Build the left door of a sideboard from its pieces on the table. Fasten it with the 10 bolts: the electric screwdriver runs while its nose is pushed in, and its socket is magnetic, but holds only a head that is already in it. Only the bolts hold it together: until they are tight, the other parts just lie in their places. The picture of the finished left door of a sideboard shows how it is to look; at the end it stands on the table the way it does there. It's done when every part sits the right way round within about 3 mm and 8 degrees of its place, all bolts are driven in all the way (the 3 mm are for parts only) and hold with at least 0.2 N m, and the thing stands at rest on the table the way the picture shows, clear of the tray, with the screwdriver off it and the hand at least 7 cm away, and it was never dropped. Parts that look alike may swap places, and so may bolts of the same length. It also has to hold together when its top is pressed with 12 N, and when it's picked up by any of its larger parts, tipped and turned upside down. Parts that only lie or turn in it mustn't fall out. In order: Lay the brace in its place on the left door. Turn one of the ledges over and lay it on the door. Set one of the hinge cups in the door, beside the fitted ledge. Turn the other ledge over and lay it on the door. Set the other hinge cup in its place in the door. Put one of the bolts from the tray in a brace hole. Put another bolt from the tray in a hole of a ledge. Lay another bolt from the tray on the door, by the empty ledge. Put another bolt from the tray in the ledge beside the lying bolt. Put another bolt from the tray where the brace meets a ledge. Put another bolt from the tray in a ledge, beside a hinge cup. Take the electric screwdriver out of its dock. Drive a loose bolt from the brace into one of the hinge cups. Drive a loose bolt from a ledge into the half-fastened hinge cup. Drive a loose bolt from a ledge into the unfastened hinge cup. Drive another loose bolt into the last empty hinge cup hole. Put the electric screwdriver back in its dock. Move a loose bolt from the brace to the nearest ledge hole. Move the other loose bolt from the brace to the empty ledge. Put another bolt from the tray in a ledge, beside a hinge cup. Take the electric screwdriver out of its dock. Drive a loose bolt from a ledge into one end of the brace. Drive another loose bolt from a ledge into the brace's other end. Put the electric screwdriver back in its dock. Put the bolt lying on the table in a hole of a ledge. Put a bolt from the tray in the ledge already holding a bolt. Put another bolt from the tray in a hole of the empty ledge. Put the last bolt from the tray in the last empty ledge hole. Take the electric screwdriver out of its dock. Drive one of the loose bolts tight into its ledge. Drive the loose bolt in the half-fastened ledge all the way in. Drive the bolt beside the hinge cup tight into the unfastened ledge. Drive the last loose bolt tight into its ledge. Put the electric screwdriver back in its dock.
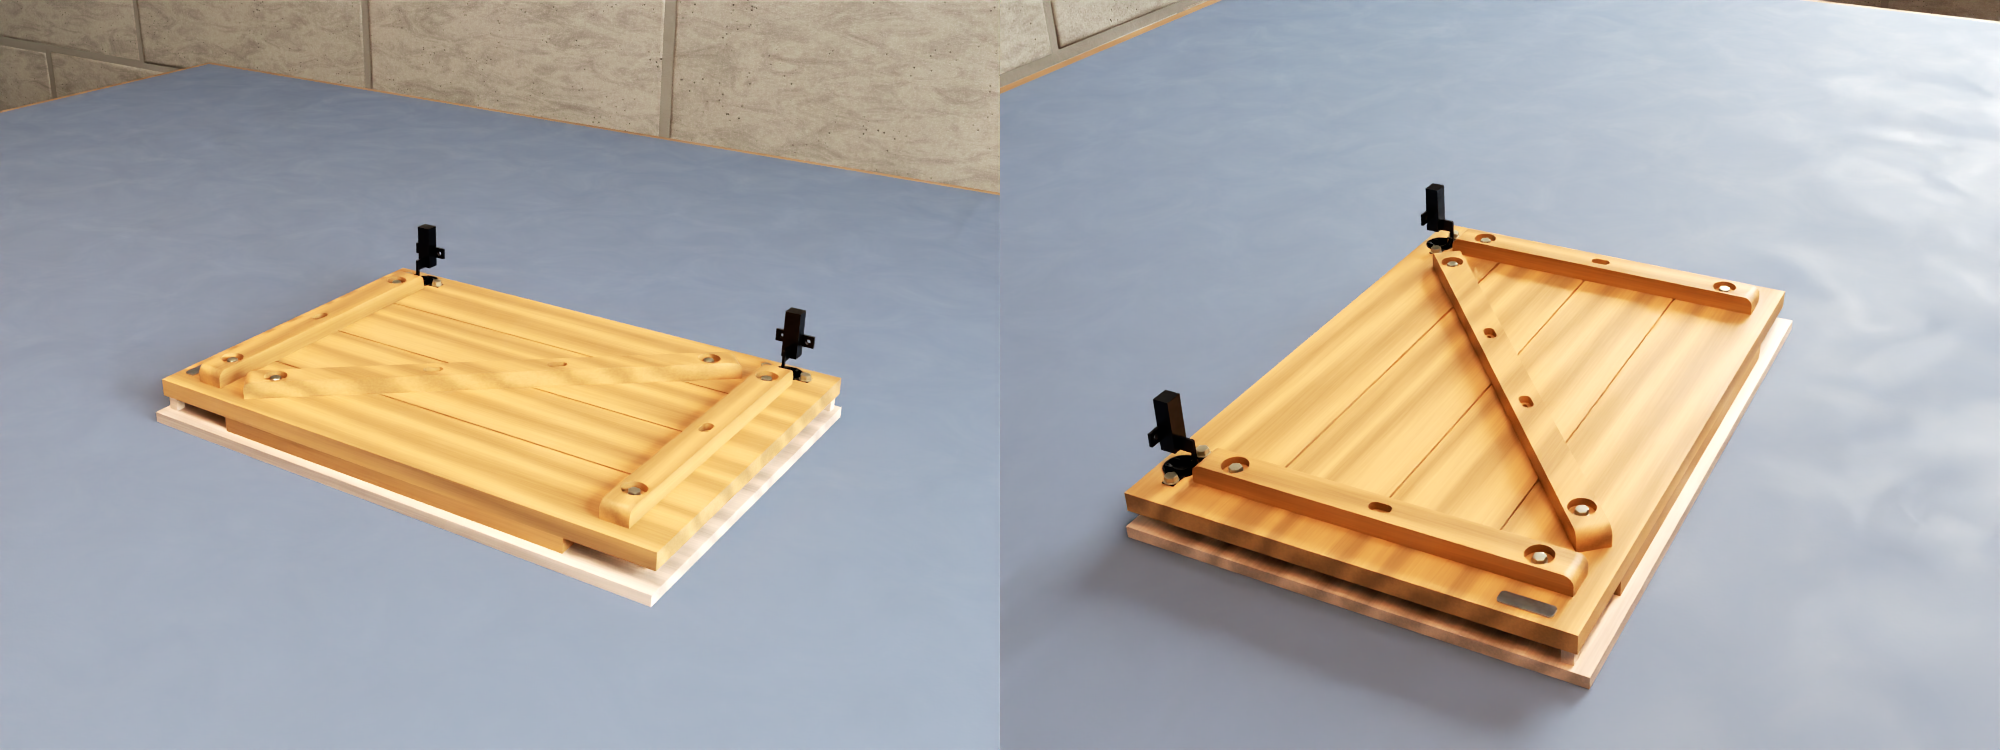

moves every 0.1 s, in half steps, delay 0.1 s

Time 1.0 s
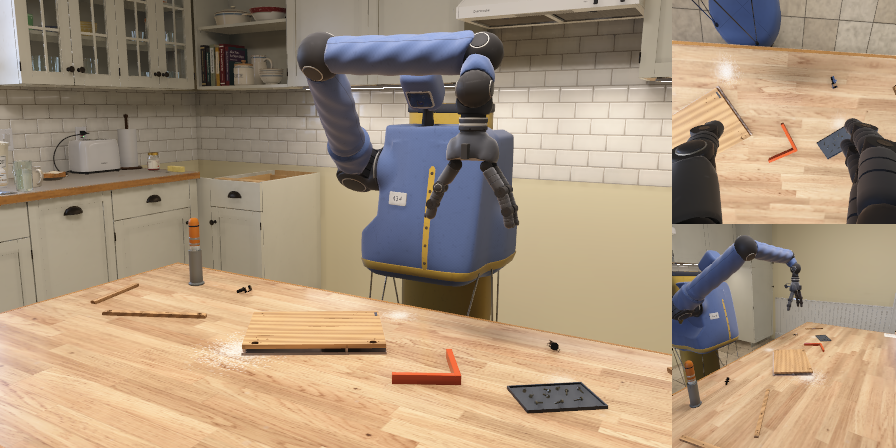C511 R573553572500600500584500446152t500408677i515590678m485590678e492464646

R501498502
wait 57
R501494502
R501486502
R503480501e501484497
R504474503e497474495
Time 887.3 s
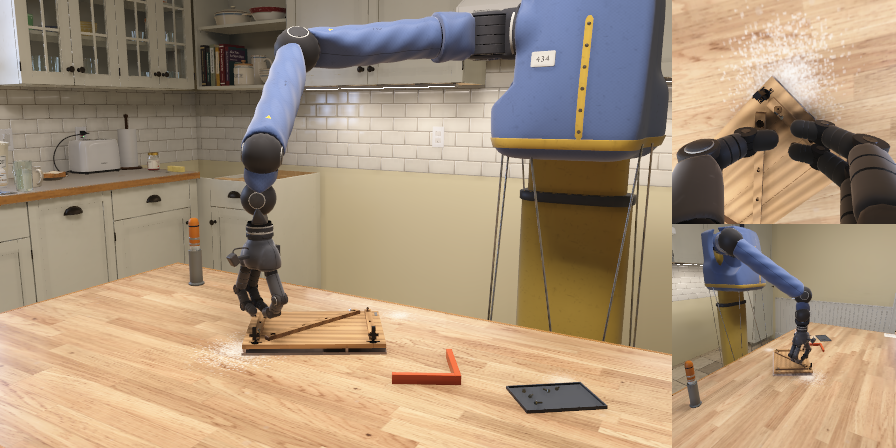C511 R460611573501600500434500575012t500482658i515516660m485516660e478459659

R489522486501524502500
R496516491499514503500
R501508497
R501502502
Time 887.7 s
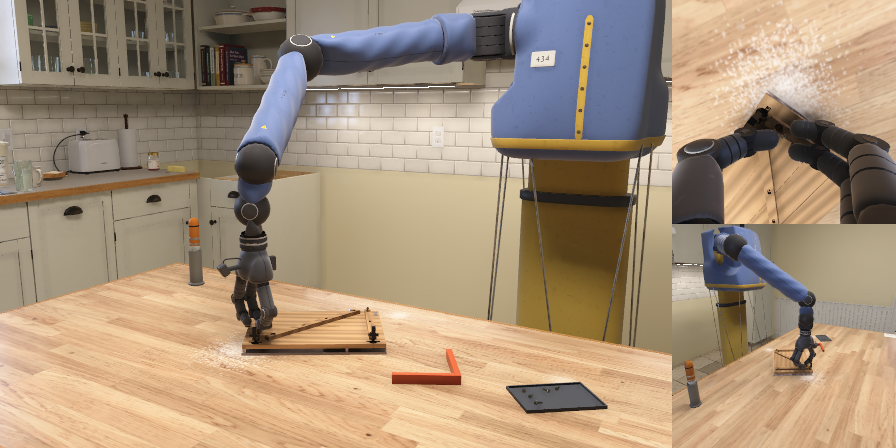C511 R457615569501600500447500585012t500482658i515516660m485516660e480464655

hold
hold
hold
hold
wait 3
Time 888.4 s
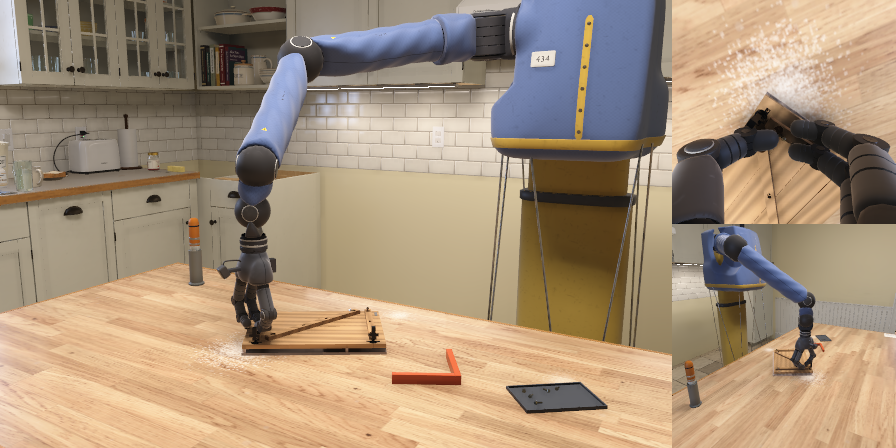C511 R457616569500600500447500585012t500482658i515516660m485516660e480465655

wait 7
R501498502
R499500503
R501500502
R503498501
R503498501
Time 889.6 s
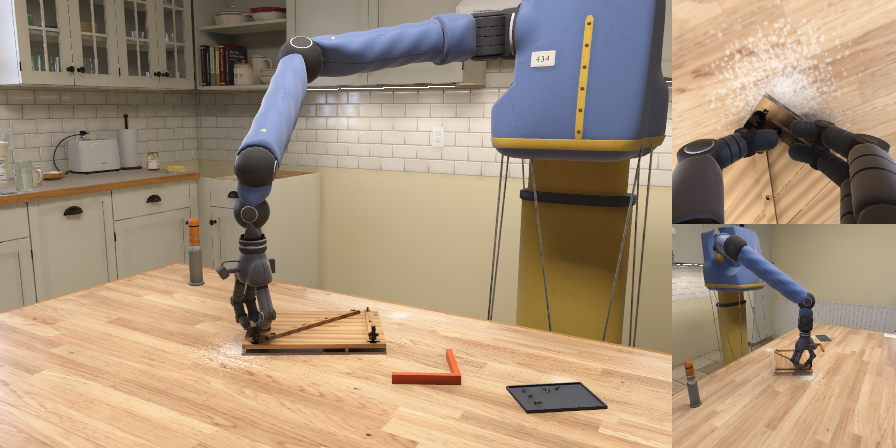C511 R456617569500600500447500585012t500482658i515516660m485516660e480465655

R501498502
R501500502
hold
hold
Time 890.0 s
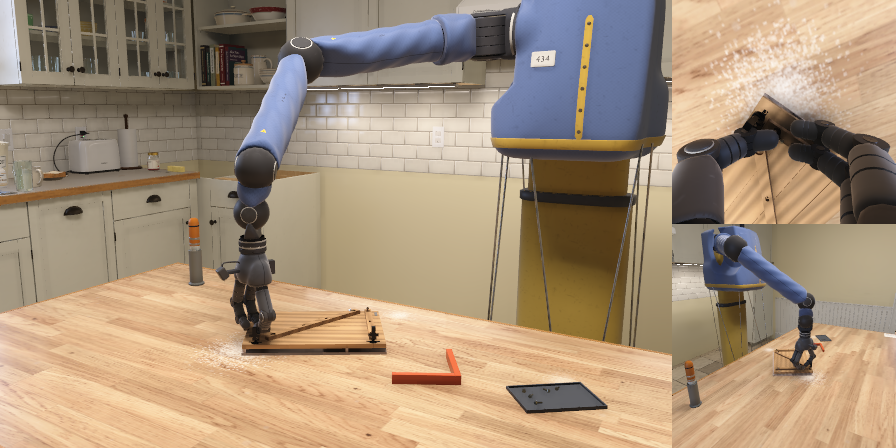C511 R456617569500600500447500585012t500482658i515516660m485516660e481466655

hold
hold
hold
hold
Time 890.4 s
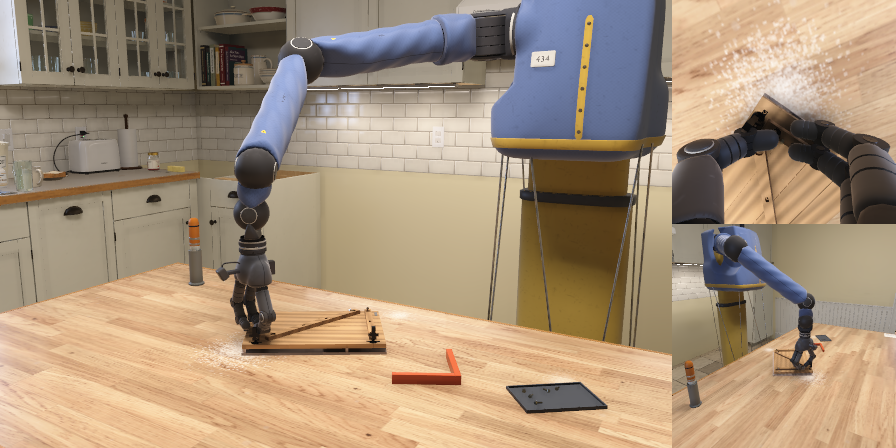C511 R456618569500600500447500585012t500482658i515516660m485516660e481466655

hold
hold
hold
hold
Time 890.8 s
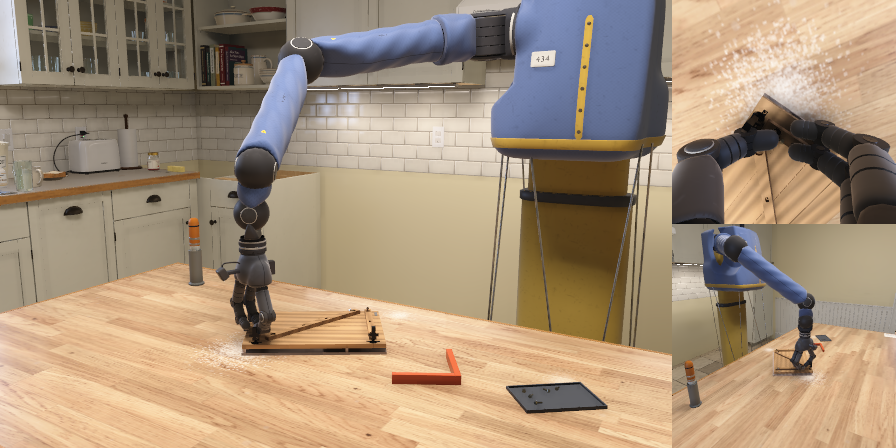C511 R456617569500600500447500585012t500482658i515516660m485516660e481466655

hold
hold
hold
hold
